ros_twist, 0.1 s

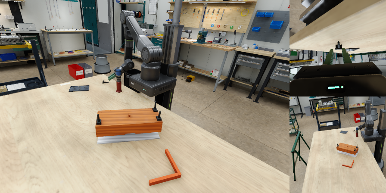R 186 -380 42, 73 -37 -57, 45 89 -1, 28. Base. Camera 843 721 552, -63 -61 -48, -72 69 7

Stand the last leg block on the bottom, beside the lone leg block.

twist: {linear: {x: -0.003, y: 0.001, z: -0.003}, angular: {x: 0.00, y: 0.00, z: 0.00}}
gripper: {position: 0.028}
cmd_vel: {linear: {x: 0.000, y: 0.000}, angular: {z: 0.00}}
